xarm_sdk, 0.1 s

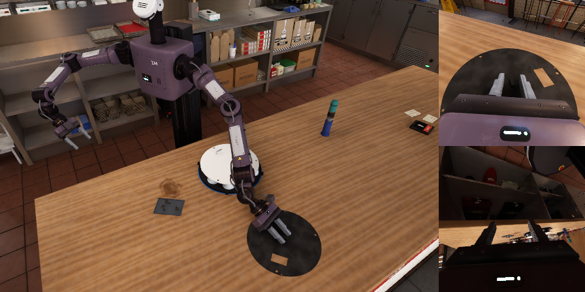R 502 -185 71, -9 71 -70, -99 0 14, 70. L 468 864 18, 16 87 -47, 98 -18 0, 33. Base. Camera 1083 936 928, -67 -38 -64, -50 87 0
right.set_servo_cartesian([502.2, -185.0, 71.1, 169.0, 44.5, -98.0])
right.set_gripper_position(540)
left.set_servo_cartesian([468.2, 864.0, 18.4, 179.6, -61.7, 79.7])
left.set_gripper_position(254)
base.move(0.0, 0.0, 0.0)

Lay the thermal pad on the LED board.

right.set_servo_cartesian([502.3, -184.9, 71.0, 169.0, 44.5, -98.0])
left.set_servo_cartesian([468.3, 864.5, 17.7, 179.6, -62.1, 79.7])
left.set_gripper_position(0)
